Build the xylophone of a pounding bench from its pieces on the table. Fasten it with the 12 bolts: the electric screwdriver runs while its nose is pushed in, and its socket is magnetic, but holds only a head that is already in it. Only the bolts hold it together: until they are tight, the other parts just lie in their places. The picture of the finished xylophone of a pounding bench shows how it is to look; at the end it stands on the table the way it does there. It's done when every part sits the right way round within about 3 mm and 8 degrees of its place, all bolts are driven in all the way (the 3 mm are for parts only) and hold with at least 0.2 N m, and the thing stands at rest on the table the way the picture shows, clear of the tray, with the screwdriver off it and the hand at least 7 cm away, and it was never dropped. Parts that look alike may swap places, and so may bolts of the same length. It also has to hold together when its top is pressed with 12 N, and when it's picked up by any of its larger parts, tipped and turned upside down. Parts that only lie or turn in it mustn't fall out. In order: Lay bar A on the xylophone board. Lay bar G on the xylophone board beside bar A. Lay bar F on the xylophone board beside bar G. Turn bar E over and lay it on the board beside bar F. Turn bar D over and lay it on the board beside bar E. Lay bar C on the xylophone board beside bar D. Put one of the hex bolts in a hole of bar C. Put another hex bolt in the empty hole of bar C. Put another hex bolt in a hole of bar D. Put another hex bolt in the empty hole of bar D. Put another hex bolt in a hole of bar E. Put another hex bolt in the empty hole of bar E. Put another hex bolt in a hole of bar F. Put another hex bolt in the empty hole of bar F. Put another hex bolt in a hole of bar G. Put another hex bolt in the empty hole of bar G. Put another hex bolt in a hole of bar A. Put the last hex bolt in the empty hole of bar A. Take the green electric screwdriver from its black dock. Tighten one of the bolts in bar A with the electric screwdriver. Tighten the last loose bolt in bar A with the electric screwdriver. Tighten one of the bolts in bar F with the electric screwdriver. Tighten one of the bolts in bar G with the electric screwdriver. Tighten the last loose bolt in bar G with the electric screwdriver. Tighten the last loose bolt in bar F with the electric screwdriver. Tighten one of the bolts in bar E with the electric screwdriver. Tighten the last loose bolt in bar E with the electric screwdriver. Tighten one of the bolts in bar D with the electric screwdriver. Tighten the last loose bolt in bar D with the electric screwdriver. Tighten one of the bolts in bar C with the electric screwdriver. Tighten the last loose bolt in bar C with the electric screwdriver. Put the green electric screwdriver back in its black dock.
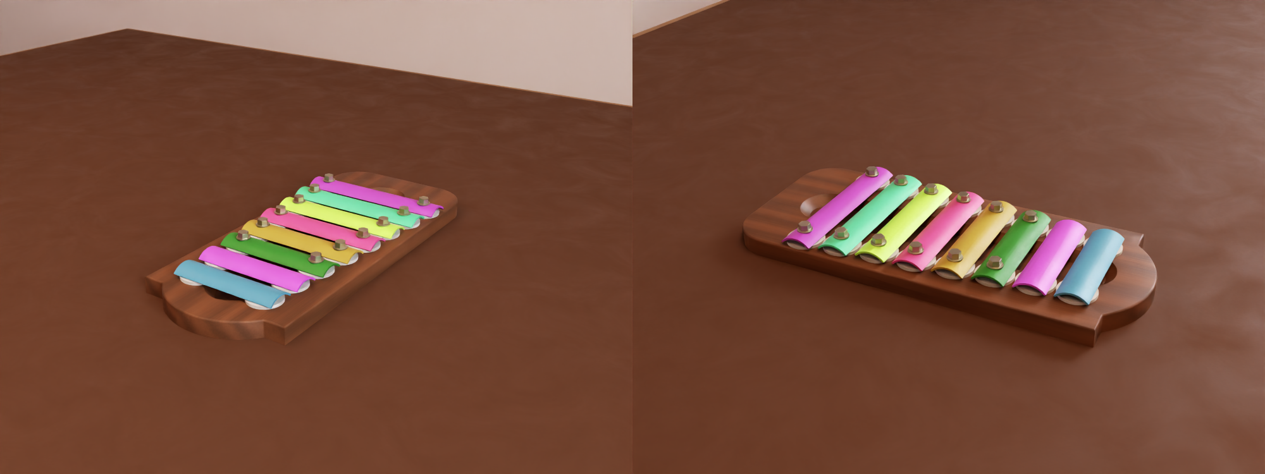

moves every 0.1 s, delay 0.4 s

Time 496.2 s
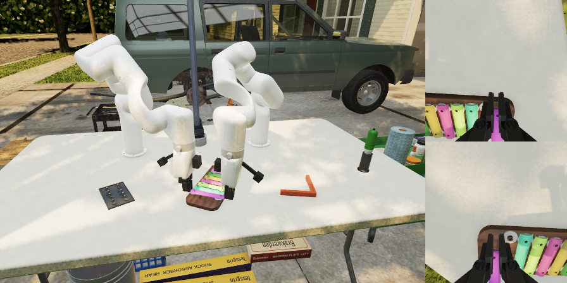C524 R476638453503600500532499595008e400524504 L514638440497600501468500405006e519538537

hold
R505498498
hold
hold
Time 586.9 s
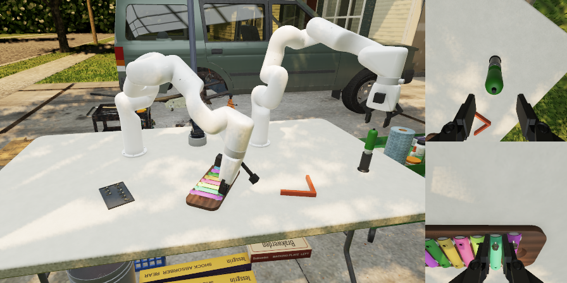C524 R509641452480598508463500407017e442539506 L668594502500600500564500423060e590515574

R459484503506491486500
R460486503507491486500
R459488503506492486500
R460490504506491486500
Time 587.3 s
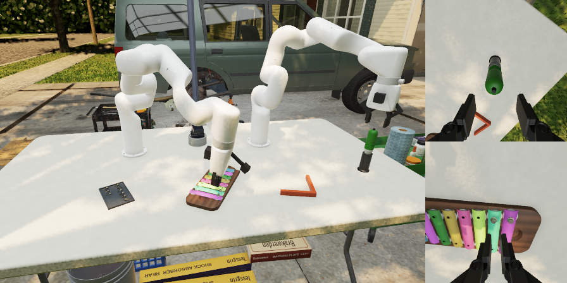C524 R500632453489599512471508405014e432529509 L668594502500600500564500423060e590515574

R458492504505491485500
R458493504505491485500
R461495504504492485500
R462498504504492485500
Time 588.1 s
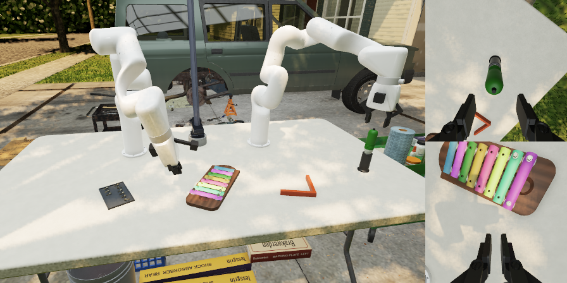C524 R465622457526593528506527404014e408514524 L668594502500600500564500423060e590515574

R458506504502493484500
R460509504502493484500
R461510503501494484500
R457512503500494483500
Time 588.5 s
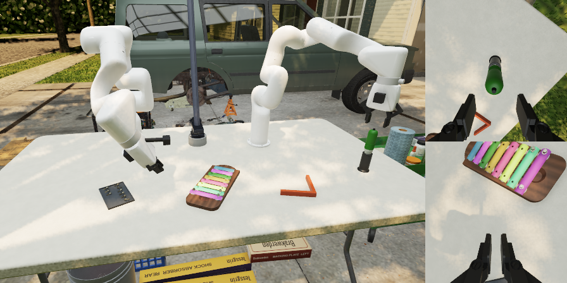C524 R448622459543583535525526407014e403513526 L668594502500600500564500423060e590515574

R458513503500494484500
R458516504500495484500
R457520504500495483500e476523468
R464522503500496485500
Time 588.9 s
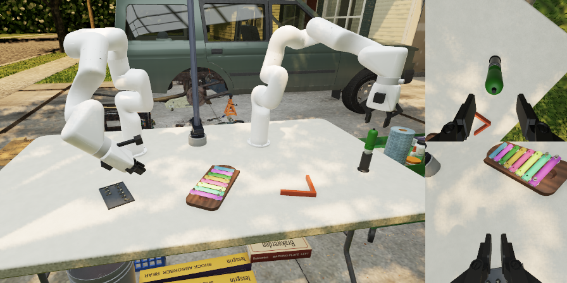C524 R430625461558570541540519410014e396515519 L668594502500600500564500423060e590515574

R473522503500497488500
R483519501499498493500
R492516500
R498509499
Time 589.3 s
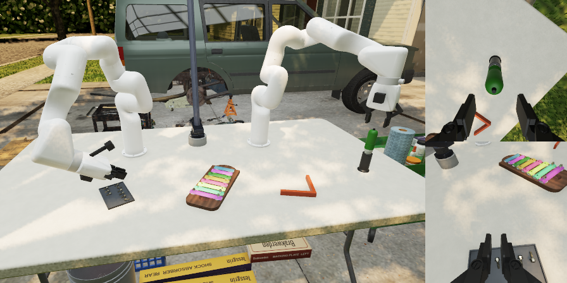C524 R411632463571555545550507414014e386523507 L668594502500600500564500423060e590515574

hold
R500500500500500500500
hold
hold
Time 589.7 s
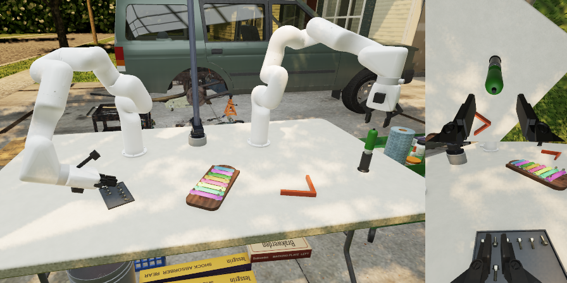C524 R403640464575546547553499415014e379532499 L668594502500600500564500423060e590515574

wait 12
R500501500
R502505502
R505509504
R507509505500499499500
R506507503
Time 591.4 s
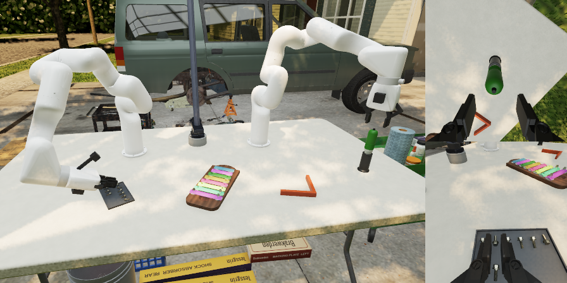C524 R403641464575546547553500415014e379532499 L668594502500600500564500423060e590515574

R503504502
R502502502
hold
hold
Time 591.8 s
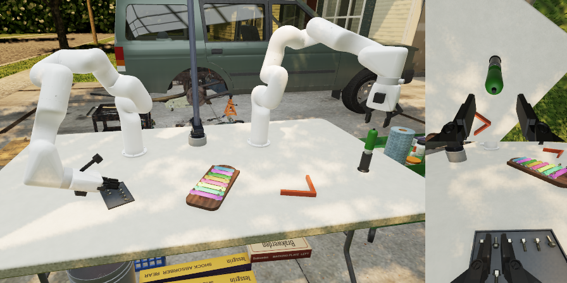C524 R404644465575545548554499416014e379533498 L668594502500600500564500423060e590515574

R500499500500500500486
hold
R500500500
hold
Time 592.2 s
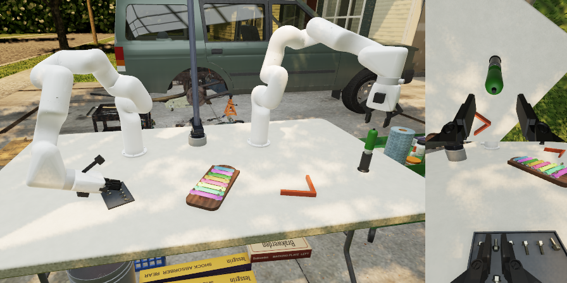C524 R405645466575545548554499416014e379533498 L668594502500600500564500423060e590515574

hold
hold
hold
hold
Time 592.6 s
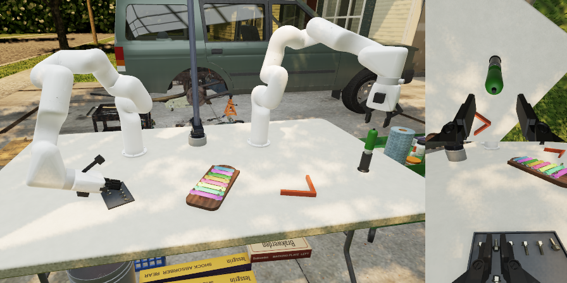C524 R405645466575545548554499416011e379533498 L668594502500600500564500423060e590515574

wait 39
R500498500
R500493500
R504485500501501501500
R511479500502502503500
R523479499504502506500
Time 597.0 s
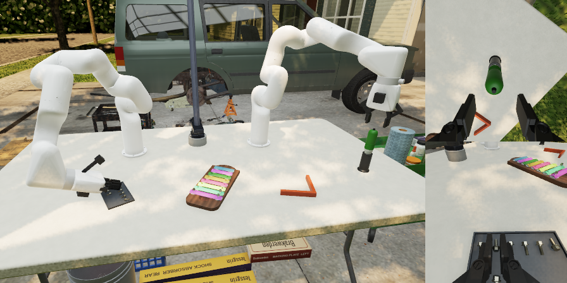C524 R405645466575545548554499416011e379533498 L668594502500600500564500423060e590515574

R535483499506504510500
R544489500507506512500
R545494499506507513500
R545496499505507515500
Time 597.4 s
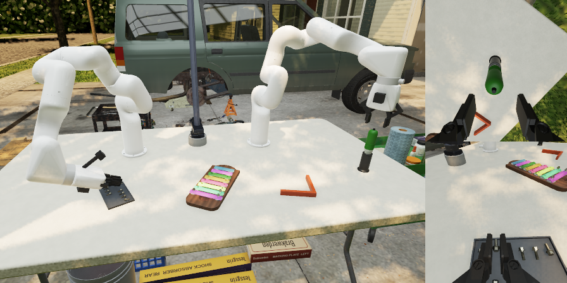C524 R408639466575546547553502415011e382529501 L668594502500600500564500423060e590515574

R541497498504507516500
R537498498502507516500
R535499499502507516500
R534499499500507516500
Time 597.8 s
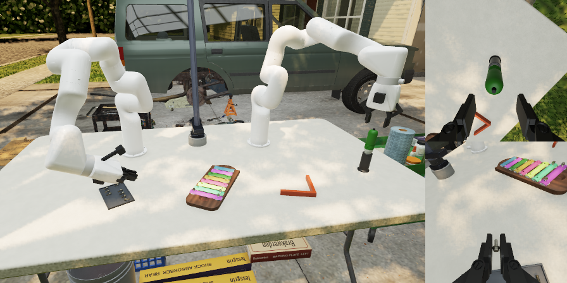C524 R425634465570554547544519412011e391522507 L668594502500600500564500423060e590515574

R531499499499507516500
R530499500499506516500
R527500500498506516500
R526501499497506516500
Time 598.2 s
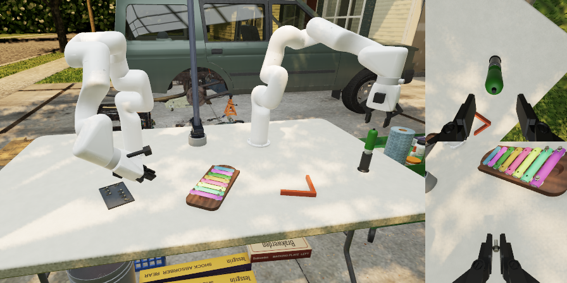C524 R442633464560567543528533410011e399518514 L668594502500600500564500423060e590515574

R524501498497506517500
R523501497496506517500
R525501497495506516500
R525502498495506516500
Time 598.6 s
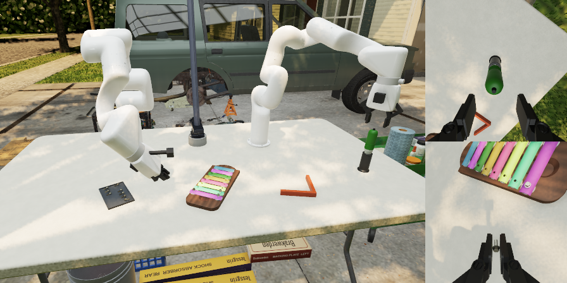C524 R455633464546581537510537408011e405515520 L668594502500600500564500423060e590515574

R525502498495506516500
R524502499495506516500
R522502499494506516500
R522501498493506516500
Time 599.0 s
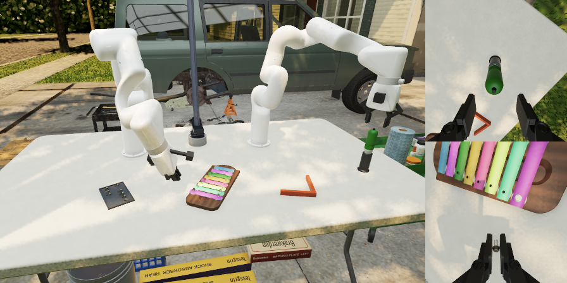C524 R466634463527592530493533406011e410515521 L668594502500600500564500423060e590515574

R521502500493505516500
R519502500493506515500
R519503500493505514500
R515505500494504512500
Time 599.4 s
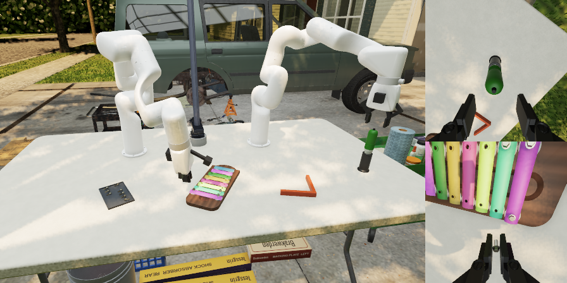C524 R476635462507598521477522405011e417517519 L668594502500600500564500423060e590515574

R508507501496503507500
R503506500498501503500
R501504500
hold
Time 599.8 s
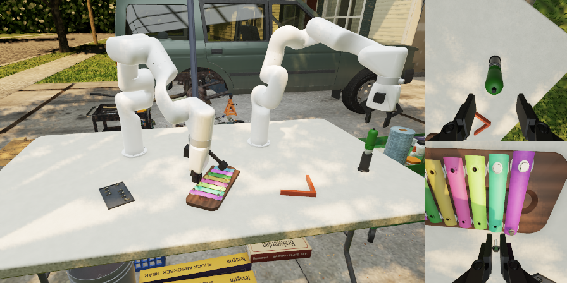C524 R485636461486598511466506406011e426522517 L668594502500600500564500423060e590515574

R500500500
hold
hold
hold
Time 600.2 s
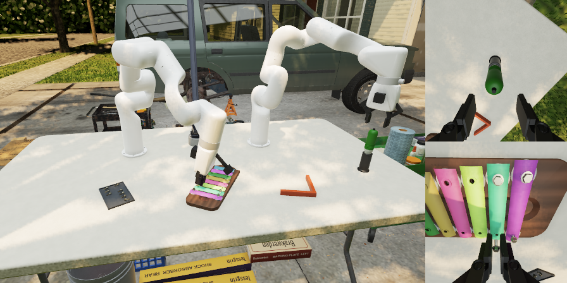C524 R488638461479597508464500407011e429524515 L668594502500600500564500423060e590515574

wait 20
R500501500500501500500
R500503500
R500504499500500499500
R500504499
R500503499
R500503499
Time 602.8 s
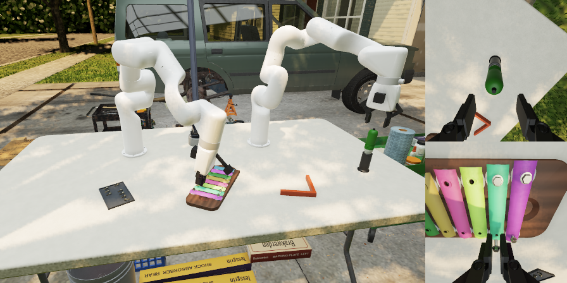C524 R488638461479597508463500407011e429524515 L668594502500600500564500423060e590515574

R501501498
R501501499
R502501501
R501501501
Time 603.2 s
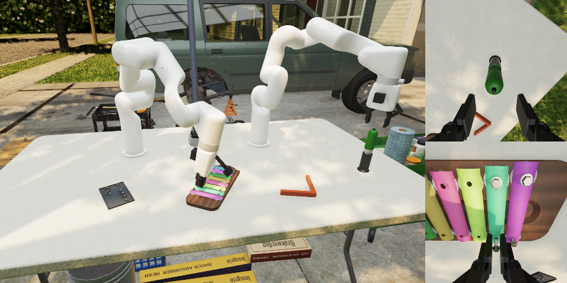C524 R488640461480598508463500407011e430524515 L668594502500600500564500423060e590515574

R500500501
R499500500
R499500499
hold
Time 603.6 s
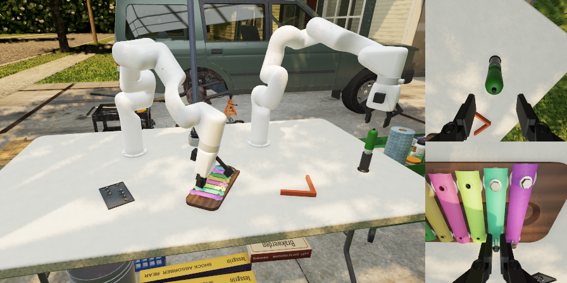C524 R488640461480598508463500407011e430525514 L668594502500600500564500423060e590515574

R500501499
hold
R501500501
R501500500
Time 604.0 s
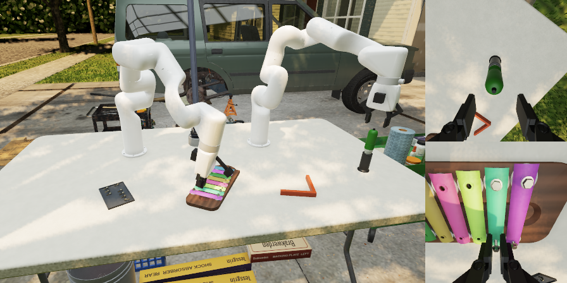C524 R488640461480598508463500407011e430525514 L668594502500600500564500423060e590515574

R501501500
R500502500
R500502500
R500503500
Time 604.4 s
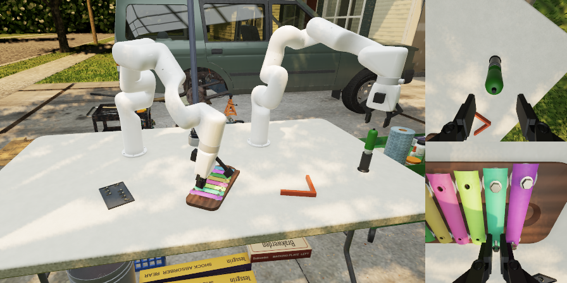C524 R488641461480598508463500407011e430525514 L668594502500600500564500423060e590515574

R500503500
hold
hold
hold
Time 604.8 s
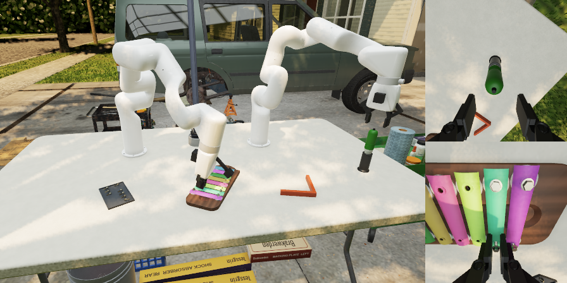C524 R488641461480598508463500407011e430525514 L668594502500600500564500423060e590515574

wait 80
R499501500500500500514
R499501500500500500506
hold
hold
R500499500
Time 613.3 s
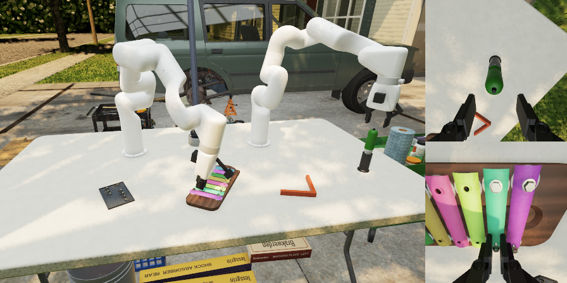C524 R488642461480598508463500407011e431525514 L668594502500600500564500423060e590515574

R500495500
R500489500
R497486499501499497500
R493485498502498493497
